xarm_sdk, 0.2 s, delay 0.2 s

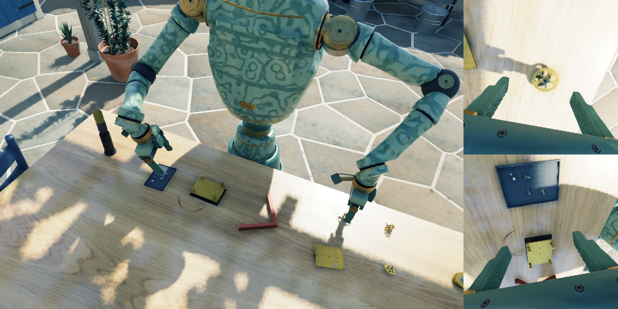R 423 -190 131, -22 32 -92, -96 -22 15, 90. L 297 449 69, 1 -1 -100, -100 0 -1, 89. Base. Camera 1051 320 983, -64 -26 -72, -41 91 3
right.set_servo_cartesian([422.8, -190.2, 131.3, 170.8, 21.0, -80.3])
right.set_gripper_position(695)
left.set_servo_cartesian([296.5, 449.0, 69.2, -179.7, -0.5, -90.0])
left.set_gripper_position(689)
base.move(0.0, 0.0, 0.0)

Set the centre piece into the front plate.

right.set_servo_cartesian([422.9, -190.3, 131.3, 170.7, 21.0, -80.3])
left.set_servo_cartesian([296.7, 449.3, 69.0, -179.6, -0.4, -90.2])
left.set_gripper_position(658)
